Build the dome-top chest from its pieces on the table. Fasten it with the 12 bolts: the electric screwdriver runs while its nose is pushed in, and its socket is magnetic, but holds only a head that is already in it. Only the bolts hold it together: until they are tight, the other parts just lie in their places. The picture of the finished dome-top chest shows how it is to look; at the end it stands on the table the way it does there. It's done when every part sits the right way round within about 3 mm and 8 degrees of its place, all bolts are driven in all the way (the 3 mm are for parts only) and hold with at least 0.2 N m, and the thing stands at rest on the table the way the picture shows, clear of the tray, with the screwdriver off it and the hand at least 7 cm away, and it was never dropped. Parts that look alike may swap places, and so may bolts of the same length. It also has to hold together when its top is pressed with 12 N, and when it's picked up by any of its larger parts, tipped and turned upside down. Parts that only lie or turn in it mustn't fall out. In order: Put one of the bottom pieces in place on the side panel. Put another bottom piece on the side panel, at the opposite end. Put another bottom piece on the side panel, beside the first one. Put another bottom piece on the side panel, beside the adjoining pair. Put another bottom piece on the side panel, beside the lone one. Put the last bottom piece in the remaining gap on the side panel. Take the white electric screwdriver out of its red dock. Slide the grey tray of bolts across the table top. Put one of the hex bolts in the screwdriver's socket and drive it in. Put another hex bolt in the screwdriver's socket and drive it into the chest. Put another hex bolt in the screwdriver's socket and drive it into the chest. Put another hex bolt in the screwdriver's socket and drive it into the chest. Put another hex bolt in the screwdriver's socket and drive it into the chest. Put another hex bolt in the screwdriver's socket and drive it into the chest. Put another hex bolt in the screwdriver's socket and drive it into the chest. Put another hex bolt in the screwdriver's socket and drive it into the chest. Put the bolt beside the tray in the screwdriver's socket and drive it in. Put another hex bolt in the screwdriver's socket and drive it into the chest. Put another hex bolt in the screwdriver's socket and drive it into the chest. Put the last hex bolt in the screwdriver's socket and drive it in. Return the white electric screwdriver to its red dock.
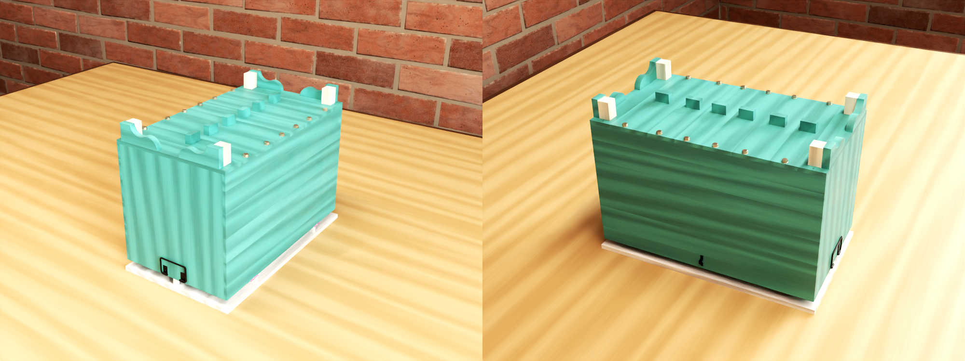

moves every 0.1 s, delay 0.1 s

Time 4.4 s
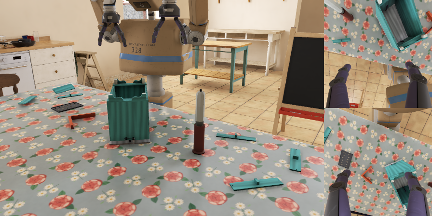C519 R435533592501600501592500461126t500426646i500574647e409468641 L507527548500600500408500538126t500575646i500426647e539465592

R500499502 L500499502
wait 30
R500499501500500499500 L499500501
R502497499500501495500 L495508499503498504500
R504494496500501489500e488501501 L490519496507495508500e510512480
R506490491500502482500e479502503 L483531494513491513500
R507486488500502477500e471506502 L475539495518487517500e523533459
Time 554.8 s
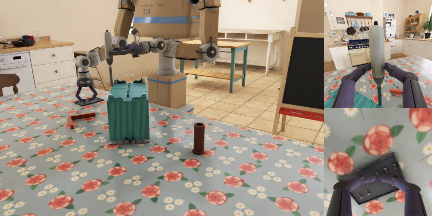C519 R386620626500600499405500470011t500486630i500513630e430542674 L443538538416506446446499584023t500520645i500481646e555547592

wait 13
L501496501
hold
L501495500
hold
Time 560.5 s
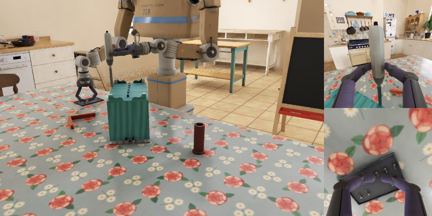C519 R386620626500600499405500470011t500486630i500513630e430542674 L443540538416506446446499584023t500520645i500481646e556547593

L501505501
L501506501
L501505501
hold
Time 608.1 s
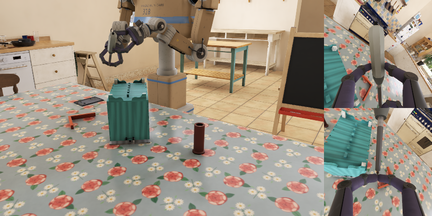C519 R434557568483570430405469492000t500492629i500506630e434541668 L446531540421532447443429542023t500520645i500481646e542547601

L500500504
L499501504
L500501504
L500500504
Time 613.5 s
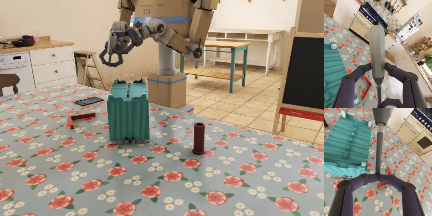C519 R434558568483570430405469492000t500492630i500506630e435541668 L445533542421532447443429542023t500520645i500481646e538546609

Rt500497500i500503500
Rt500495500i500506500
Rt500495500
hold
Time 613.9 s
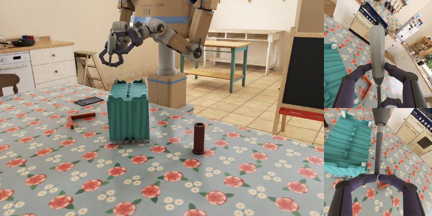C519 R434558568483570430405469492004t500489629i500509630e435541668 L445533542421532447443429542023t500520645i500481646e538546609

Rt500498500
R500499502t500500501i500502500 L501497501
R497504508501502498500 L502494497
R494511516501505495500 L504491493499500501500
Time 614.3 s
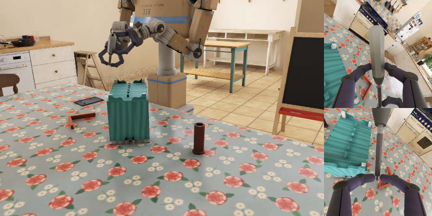C519 R434557568483570430405469493009t500486630i500512630e435541668 L445533542421533447443429542023t500520645i500481646e538546609

R489517526503509491500 L506491492495502502500
R485521533504512488500 L507493494490504504500
R481523539505515486500 L511495495487505505500
R479524541506517485500 L513496497486506505500
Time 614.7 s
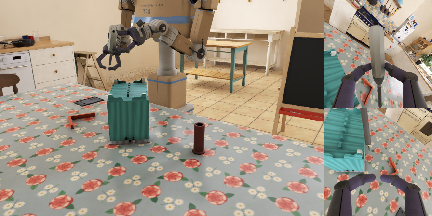C519 R428567581484576437401485507010t500487630i500513630e440546679 L448530538418523447448432552023t500520645i500481646e544547605

R475523541507519484500 L515497498486506505500
R474521540507520484500 L515497497486505504500
R473521542508522484500 L516498496485505504500
R475520542508523484500 L517497497485505504500
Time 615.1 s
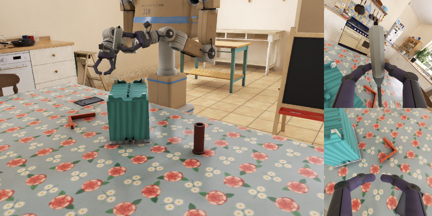C519 R418576598487585449406505533010t500487630i500513630e448547685 L454529537413508451456442568023t500520645i500481646e556548602

R474520542509524485500 L518498497484505503500
R475519541509525486500 L519498497484505502500
R473520540510526487500 L521498497485505501500
R474522538510526487500 L523498498485504500500
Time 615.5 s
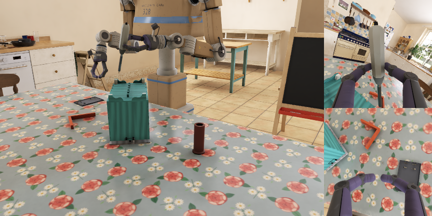C519 R407585614490593464425517564010t500487630i500513630e446548688 L462529536410496457462457582023t500520645i500481646e568547599

R474523537511527488500 L524497498485504498500
R476525537511528489500 L525497498485505496500
R476526535511528491500 L526497497486505494500
R476529534511528492500 L527500497487505493500
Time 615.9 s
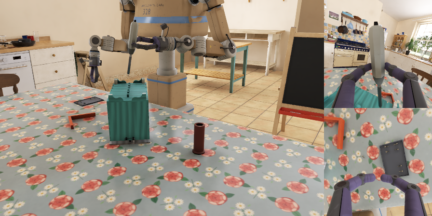C519 R398594627494598479454516587010t500487630i500513630e441548688 L470528535407492463466475591023t500521645i500481646e577544596

R478534530511527494500 L525501498488505491500
R482539525511526495500 L522502499490506490500
R488538517509522496500 L517505499492505491500
R493535510507517498500 L512509498493504492500
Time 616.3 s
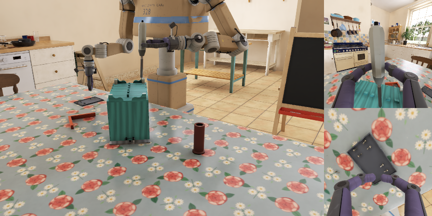C519 R389610639499600497494503600010t500487630i500513630e437546682 L481530534404500472472495596023t500521645i500481646e592535589

R497528504505509500500 L506511500496503495500
R499519501502503501500 L501510501
R500509501 L499506503
hold
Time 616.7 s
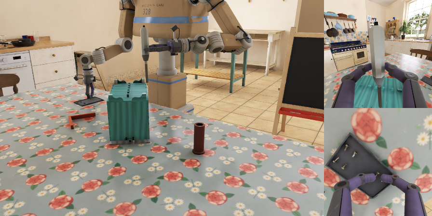C519 R388619640500600501503499600010t500487630i500513630e438545676 L482535533403504474474499597023t500521645i500481646e593534587

hold
hold
hold
hold
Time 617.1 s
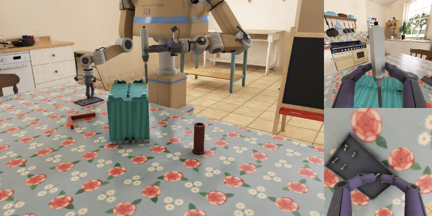C519 R388620640499600501503499600010t500487630i500513630e438545676 L482535533404504474474499597023t500521645i500481646e593534588

hold
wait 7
L499500501
L498502499
L498504499i500539477
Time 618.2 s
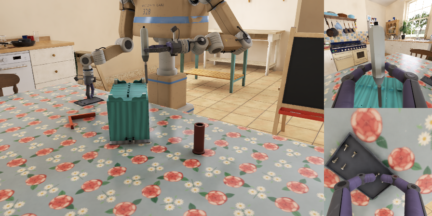C519 R388620640499600501503499600010t500487630i500513630e438545676 L482536533404504474474499597023t500521645i500481646e593535588

L499504500
L500502501
L500500501
hold
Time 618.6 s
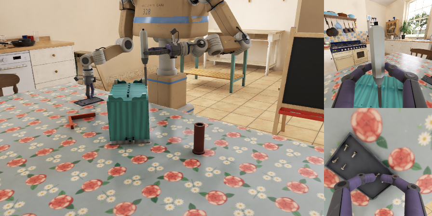C519 R388620640499600501503499600010t500487630i500513630e438545676 L481538533404504474474499597023t500521645i500481646e592535588

hold
hold
hold
L500498502
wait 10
L500498502t500474488
L499499503
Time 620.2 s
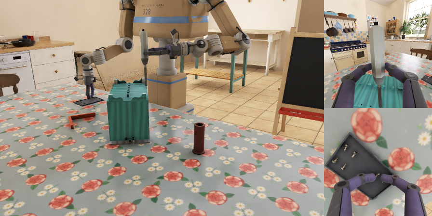C519 R388620640499600501503499600010t500487630i500513630e438545676 L481538533404504474474499597023t500521645i500481646e592535588

hold
L500499502
L500499501
hold
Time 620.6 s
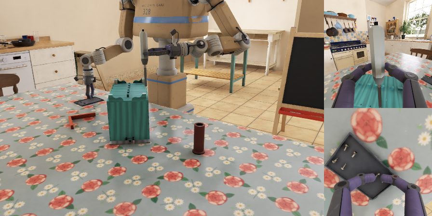C519 R388620640499600501503499600010t500487630i500513630e438545676 L481538533404504474474499597023t500521645i500481646e592535588

hold
L500499502
hold
L500499502
hold
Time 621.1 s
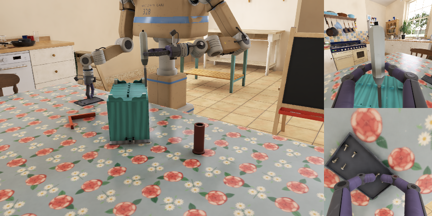C519 R388620640499600501503499600010t500487630i500513630e438545676 L481539533404504474474499597023t500521645i500481646e592535588

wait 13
L500499501
L500501501
L500503502
L500504502
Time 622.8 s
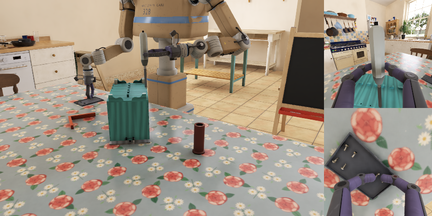C519 R388620640499600501503499600010t500487630i500513630e438545676 L481540533404504474474499597023t500521645i500481646e591536588

L500504502
L500505501
L500505501
hold
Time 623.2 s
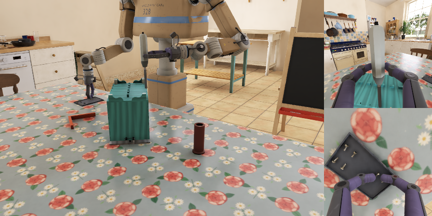C519 R388620640499600501503499600010t500487630i500513630e438545676 L481541533403503474474499597023t500521645i500481646e591536589

hold
L501503502
Li500539478
hold
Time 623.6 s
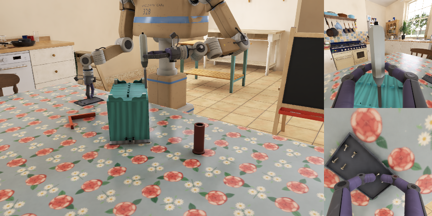C519 R388620640499600501503499600010t500487630i500513630e438545676 L481541533403503474474499597023t500521645i500481646e591536589

hold
hold
L501503501
L501504501
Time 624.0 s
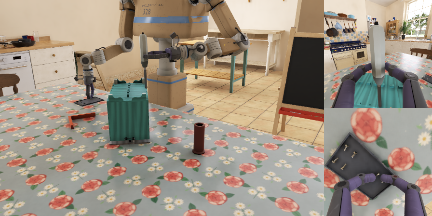C519 R388620640499600501503499600010t500487630i500513630e438545676 L481541533404503474474499597023t500521645i500481646e591536589

hold
hold
L500504502
hold
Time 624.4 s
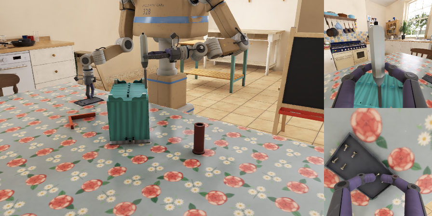C519 R388620640499600501503499600010t500487630i500513630e438545676 L481542533404503474474499597023t500521645i500481646e591536589

hold
hold
L501504501
hold
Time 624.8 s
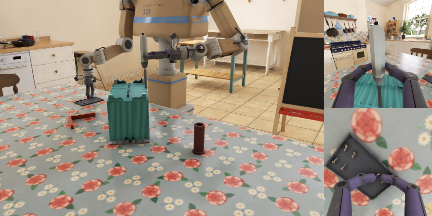C519 R388620640499600501503499600010t500487630i500513630e438545676 L481542533404503474474499597023t500521645i500481646e591536589

hold
hold
L501504502
hold
